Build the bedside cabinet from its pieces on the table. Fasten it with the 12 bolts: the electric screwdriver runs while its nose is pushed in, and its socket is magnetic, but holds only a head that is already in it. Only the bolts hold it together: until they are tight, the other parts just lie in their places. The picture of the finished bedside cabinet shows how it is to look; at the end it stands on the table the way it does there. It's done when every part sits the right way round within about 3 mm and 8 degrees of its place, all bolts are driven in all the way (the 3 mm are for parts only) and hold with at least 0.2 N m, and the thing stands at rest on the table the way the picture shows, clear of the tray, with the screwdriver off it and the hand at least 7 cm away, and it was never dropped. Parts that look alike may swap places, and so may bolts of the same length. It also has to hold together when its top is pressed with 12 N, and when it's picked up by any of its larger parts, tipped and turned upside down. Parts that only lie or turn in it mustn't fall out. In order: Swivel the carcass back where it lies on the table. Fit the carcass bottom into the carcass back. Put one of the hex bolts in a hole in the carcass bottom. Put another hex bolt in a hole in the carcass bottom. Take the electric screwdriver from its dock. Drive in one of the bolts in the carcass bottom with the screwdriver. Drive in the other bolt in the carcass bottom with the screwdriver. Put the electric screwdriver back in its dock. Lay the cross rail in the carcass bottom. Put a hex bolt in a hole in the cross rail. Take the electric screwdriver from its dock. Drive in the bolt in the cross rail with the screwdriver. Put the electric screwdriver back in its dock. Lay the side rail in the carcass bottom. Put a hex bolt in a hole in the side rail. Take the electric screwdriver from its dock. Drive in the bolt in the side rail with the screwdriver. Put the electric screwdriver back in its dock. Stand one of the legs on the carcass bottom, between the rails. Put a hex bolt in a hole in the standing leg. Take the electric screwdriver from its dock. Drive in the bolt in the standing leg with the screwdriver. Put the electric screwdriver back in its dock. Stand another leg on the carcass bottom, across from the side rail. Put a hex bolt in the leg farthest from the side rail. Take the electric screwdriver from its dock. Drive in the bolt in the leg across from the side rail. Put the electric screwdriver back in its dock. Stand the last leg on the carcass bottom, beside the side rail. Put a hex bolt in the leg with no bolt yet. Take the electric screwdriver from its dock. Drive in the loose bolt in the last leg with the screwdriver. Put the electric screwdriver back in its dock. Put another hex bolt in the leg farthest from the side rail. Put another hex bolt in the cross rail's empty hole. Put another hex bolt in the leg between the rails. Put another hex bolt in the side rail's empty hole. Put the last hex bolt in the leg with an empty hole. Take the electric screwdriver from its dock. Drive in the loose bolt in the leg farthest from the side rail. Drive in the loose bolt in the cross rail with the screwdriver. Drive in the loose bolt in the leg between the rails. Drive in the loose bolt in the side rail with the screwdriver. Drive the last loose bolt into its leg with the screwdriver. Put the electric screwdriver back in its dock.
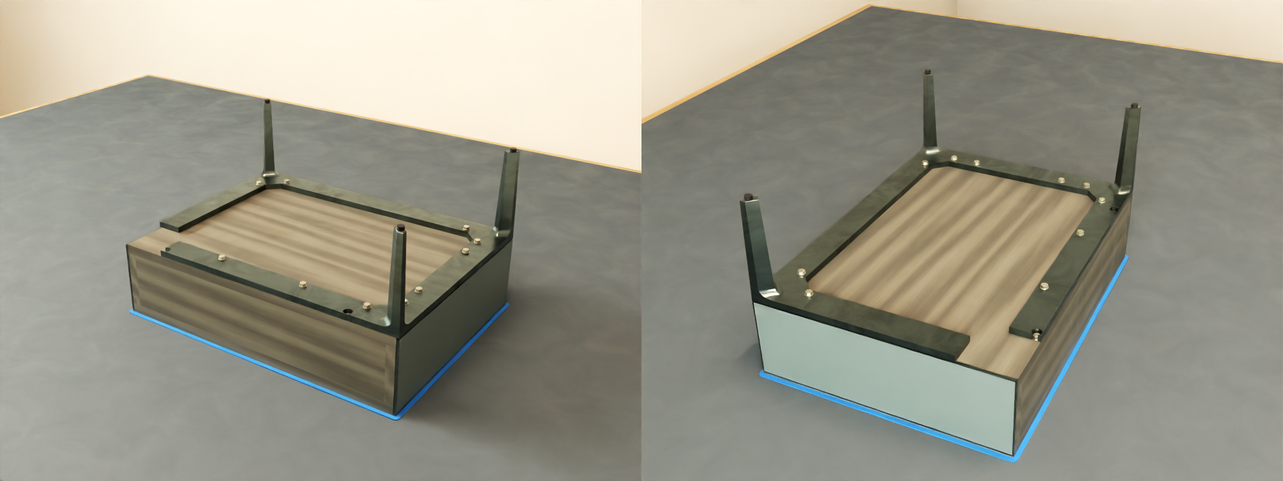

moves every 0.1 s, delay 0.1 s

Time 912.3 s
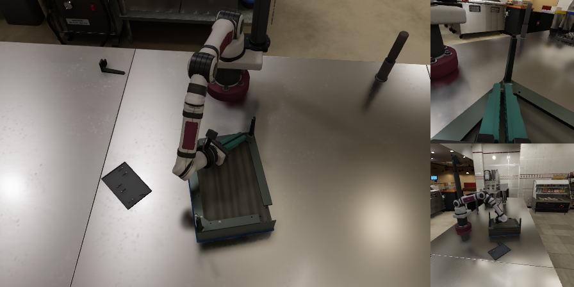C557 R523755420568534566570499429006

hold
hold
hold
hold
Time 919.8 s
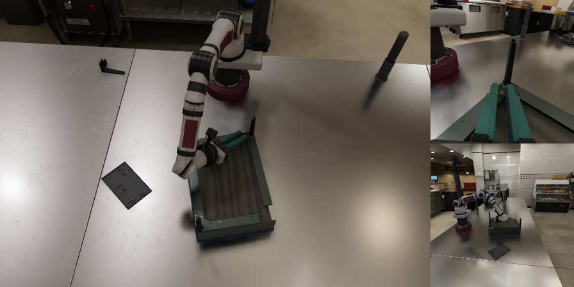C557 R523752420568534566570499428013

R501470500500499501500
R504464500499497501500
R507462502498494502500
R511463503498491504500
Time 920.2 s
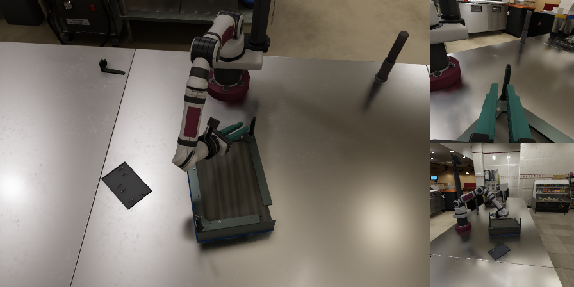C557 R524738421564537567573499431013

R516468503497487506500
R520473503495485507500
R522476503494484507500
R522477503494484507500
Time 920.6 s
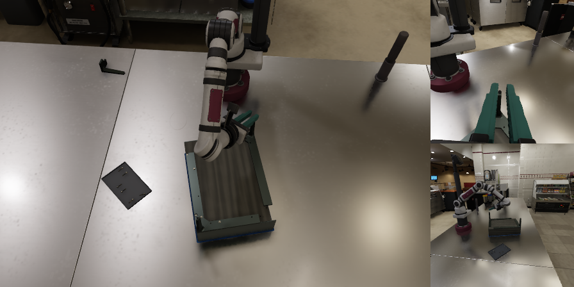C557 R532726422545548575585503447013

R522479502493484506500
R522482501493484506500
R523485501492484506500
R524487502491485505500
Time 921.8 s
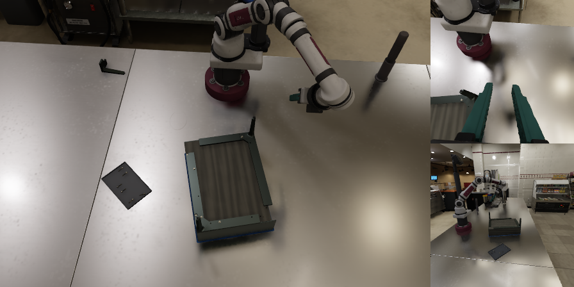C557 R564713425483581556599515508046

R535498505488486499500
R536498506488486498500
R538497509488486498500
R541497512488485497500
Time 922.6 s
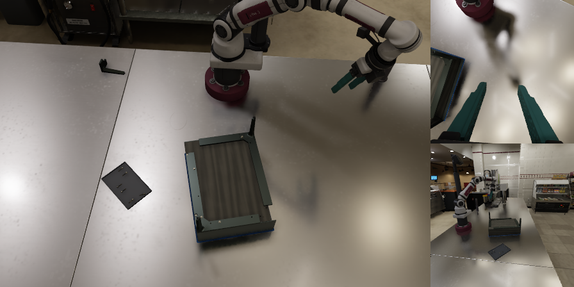C557 R597710434474595515588518543052

R544498525490486492500
R543499528491487491500
R542500531491487490500
R541501532492487490500
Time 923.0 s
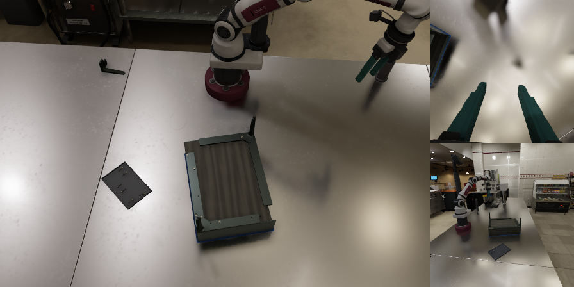C557 R615710445484599496580516558052

R539503534493487490500
R537504536494487490500
R536504540494487489500
R536504544495488489500
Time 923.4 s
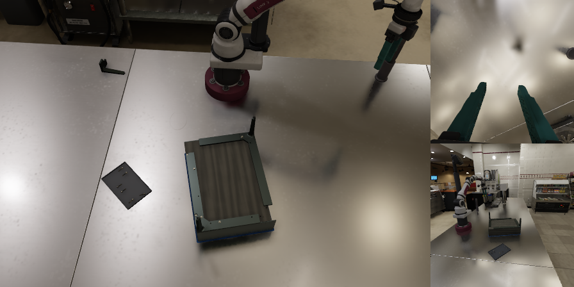C557 R629711458496599485571513569052

R534504547496488489500
R531506549497488490500
R528508549498489490500
R526511550498489489500
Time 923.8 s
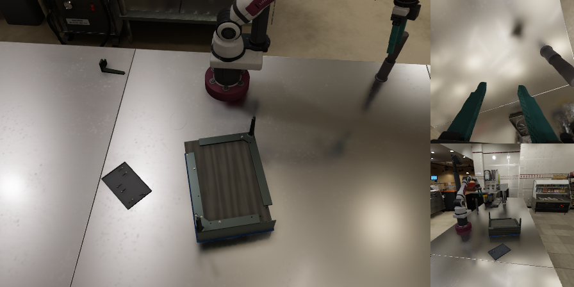C557 R644713481515597479558508581052

R523512551499489489500
R519514551500489490500
R517518543500490491500
R515522535500492492500
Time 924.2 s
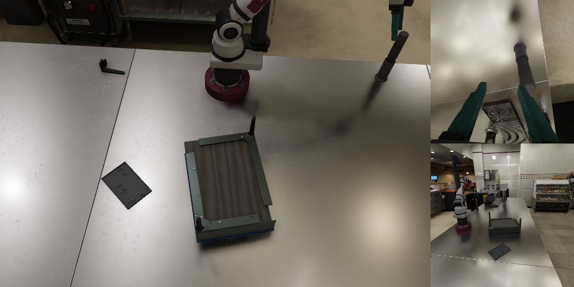C557 R652719501531593481546503589052

R513523523501495495500
R511522513501497497500
R508519505
R505515499500499499500
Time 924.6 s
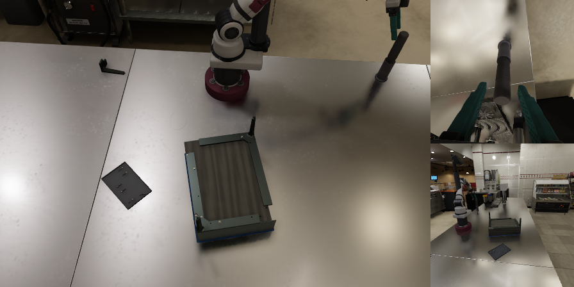C557 R657728508537591483541501591052

R503508498
hold
hold
hold
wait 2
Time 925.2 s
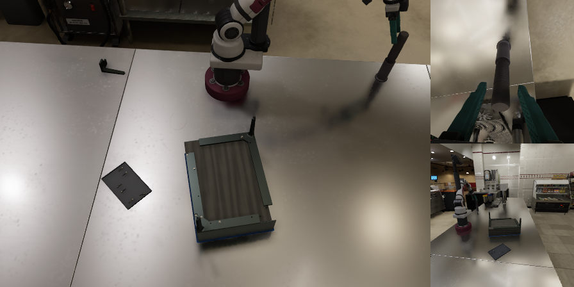C557 R658730508537591483541501591052

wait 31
R501502499
R503508499
R506517498
R509527495
R511532493
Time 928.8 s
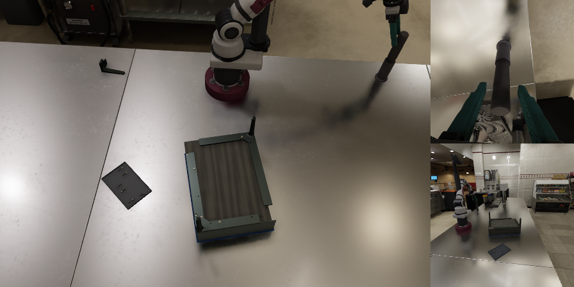C557 R659735507537591483541501591052

R511530494
R510523495
R507514497
R504507499
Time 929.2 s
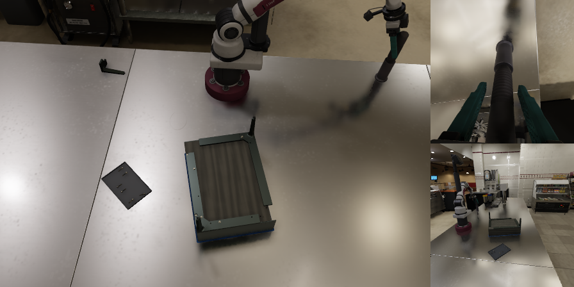C557 R664746504537591483541501591052

hold
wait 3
R500500500500500500460
R500500500500500500460
R500500500500500500460
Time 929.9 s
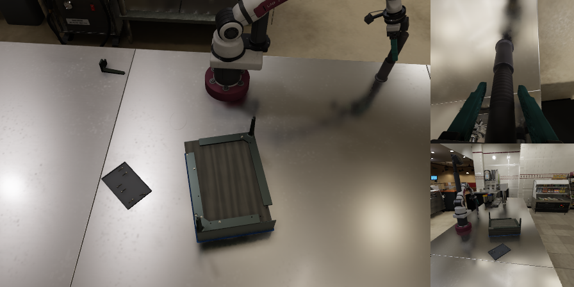C557 R664747504537591483541501591052

hold
R500500500500500500462
hold
hold
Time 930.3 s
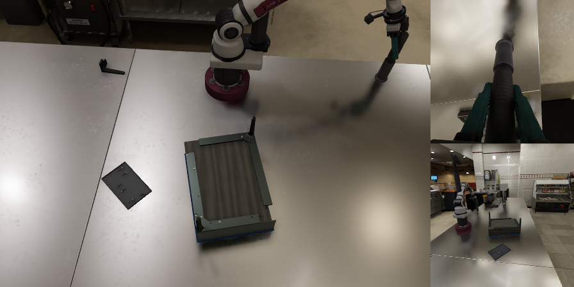C557 R664747504537591483541501591032

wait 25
R500499500
R500497499
R499492499
R499484500
R500476501
R501469502
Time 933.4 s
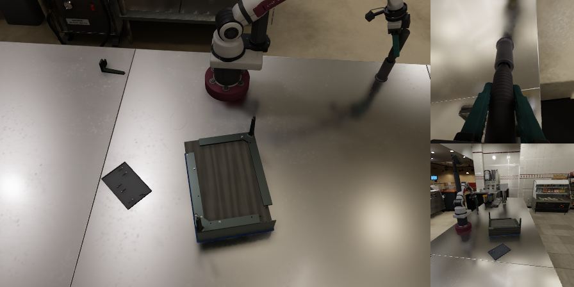C557 R664741504537591483541501591032

R502462501
R502456498
R502457492500502500500
R500462485500505500500
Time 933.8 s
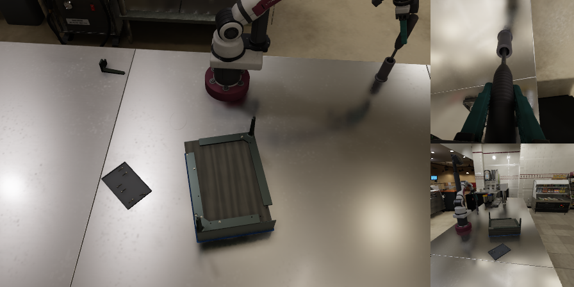C557 R665727504537591483541500591032

R499470474500508500500
R498478460500511500500
R496486450501514501500
R491491444500516501500
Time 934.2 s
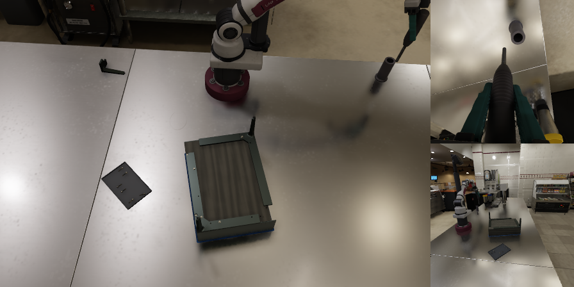C557 R664715488533592479555500584032

R486495443500516501500
R482495444500516500500
R481495446500516501500
R480495448499517501500
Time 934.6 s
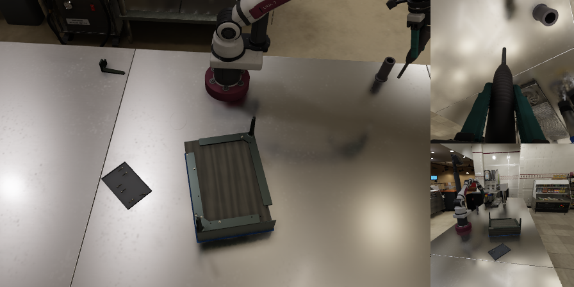C557 R657713465527592473572499569032

R478496451499517501500
R474496453500517500500
R470495454500516501500
R467496455500516501500
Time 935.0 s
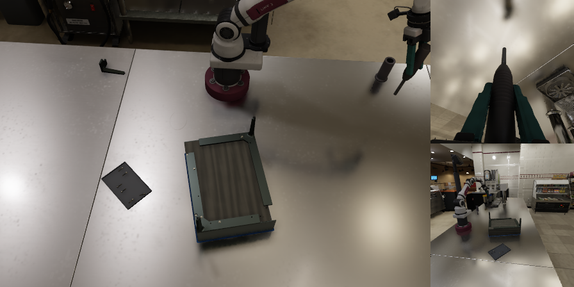C557 R647711445520592467586500550032

R464497457499517501500
R461497460499517501500
R458497463500517501500
R457497463500517501500
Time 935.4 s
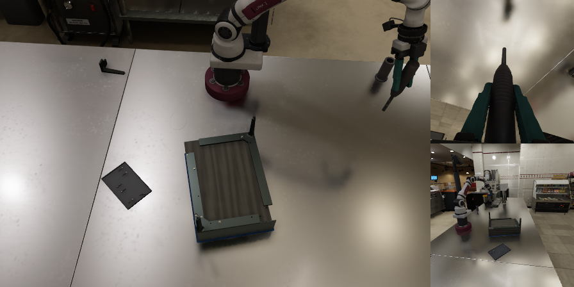C557 R633710430512592464595500532032

R455498465500517501500
R452499468500517501500
R450499472499517501500
R448499474499517501500
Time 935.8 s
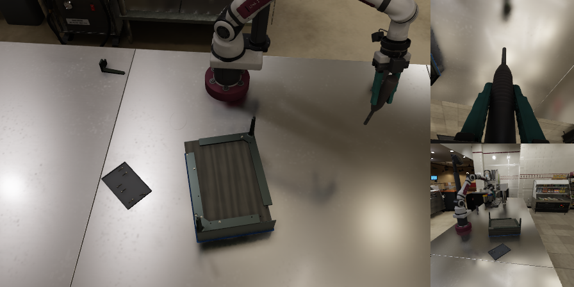C557 R611710415502592462600500505032

R447499477500517501500
R447501480500517501500
R446502483499517501500
R445502486499517501500
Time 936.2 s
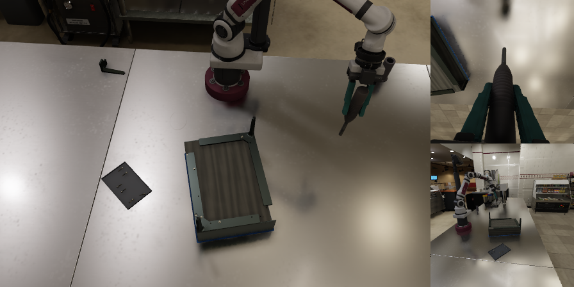C557 R589710406493592462598500481032

R444502490500518501500
R443502493500518502500
R443502497499517502500
R444502503499517501500
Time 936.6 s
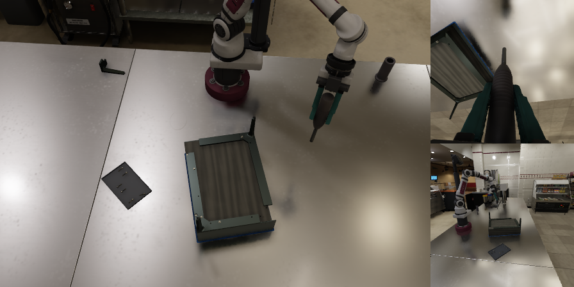C557 R569711403484592464592500460032

R444502508500517501500
R445502513500518502500
R446502516499518502500
R445503517499518501500
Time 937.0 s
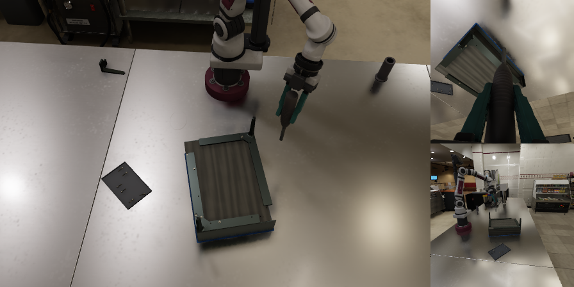C557 R546712407476592468580500439032

R448505519500516501500
R454507522500515502500
R464509521500513502500
R474512517500510501500
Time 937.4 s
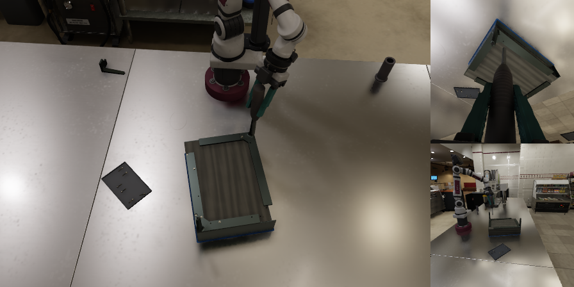C557 R526715415468591473564500423032

R485512511
R493509505500502501500
R498505501
R500502500
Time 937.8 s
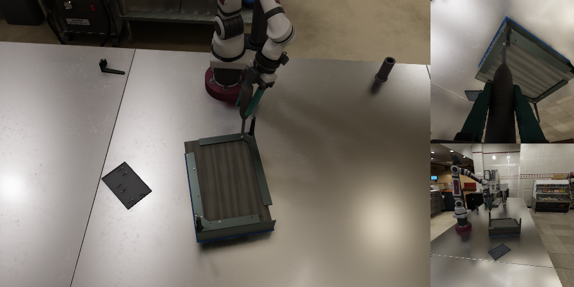C557 R520719418466591475559500419032

hold
hold
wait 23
R500502501
R500507501
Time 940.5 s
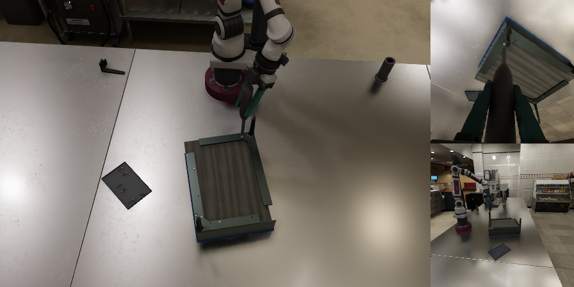C557 R520720418466591475559500419032

R501511502
R501512502
R500511501
R500508500
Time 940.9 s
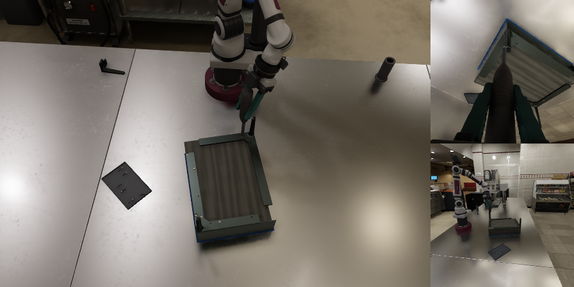C557 R520725419466591475559500419032

R500505500
R500505501
hold
hold
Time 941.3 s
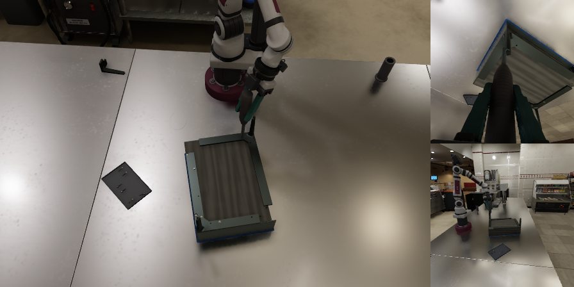C557 R520726419466590475559500419032

R500502500501501499500
R500503500
R500504501
hold
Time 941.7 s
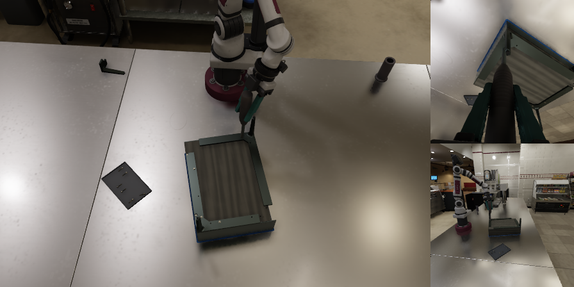C557 R520727419465591475558500419032

hold
R500503500
R500504500
hold
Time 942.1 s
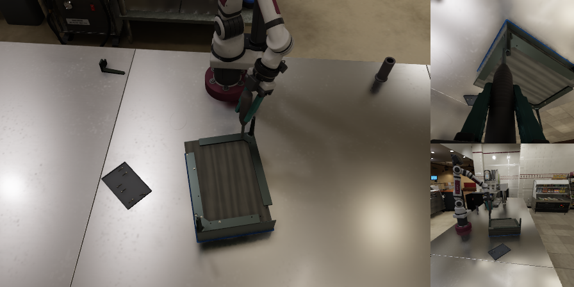C557 R520727419466591475558500419032

hold
R500503501
R500504501
hold
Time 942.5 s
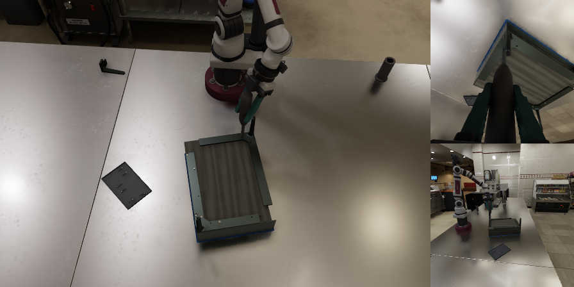C557 R520727419466591475558500419032

hold
hold
R500504500
hold
